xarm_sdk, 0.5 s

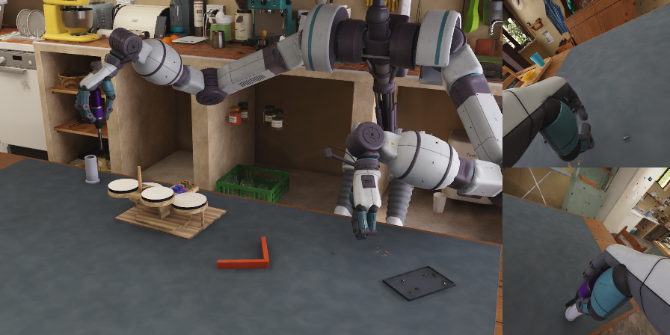R 585 -779 1005, 4 4 -100, 80 -60 1, 25, tips 24 35 153, 34 80 155, 9 81 154. L 686 135 830, 4 -3 -100, -86 -51 -3, 0, tips 24 -44 134, 27 -72 136, 9 -54 93. Base. Camera 2017 472 1547, -84 -41 -37, -44 90 0
right.set_servo_cartesian([585.0, -778.6, 1004.7, 179.7, -3.0, 53.5])
right.set_gripper_position(177)
right.move_thumb(23.5, 35.3, 152.8)
right.move_index(33.6, 80.1, 154.5)
right.move_middle(8.5, 81.0, 154.1)
left.set_servo_cartesian([685.7, 134.7, 829.8, -178.6, -2.6, -59.5])
left.set_gripper_position(0)
left.move_thumb(24.5, -44.2, 133.8)
left.move_index(26.8, -72.2, 135.7)
left.move_middle(8.5, -54.3, 92.6)
base.move(0.0, 0.0, 0.0)

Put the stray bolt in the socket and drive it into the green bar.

right.set_servo_cartesian([606.0, -662.2, 1027.2, 180.2, -2.7, 71.3])
right.set_gripper_position(70)
right.move_thumb(24.6, 60.3, 144.8)
right.move_index(31.5, 69.1, 151.4)
right.move_middle(8.6, 68.0, 149.0)
left.set_servo_cartesian([668.6, 90.0, 790.4, -178.4, -2.0, -46.8])
left.move_thumb(24.4, -44.3, 133.8)
left.move_middle(8.5, -54.4, 92.6)
base.move(-0.2, 0.0, 0.0)
